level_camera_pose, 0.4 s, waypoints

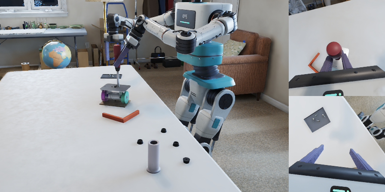R -195 403 1784, 0 100 -1, 80 -1 -60, 112. L -149 347 1441, -57 82 -7, -14 0 99, 30. Base. Camera 572, 0 34 94, 100 0 0
R451601696500600499580499440112 L463587610443582493486500599030 B500500500

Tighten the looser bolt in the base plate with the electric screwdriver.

R451601696501600499579498439112 L463588610444582492486500599021
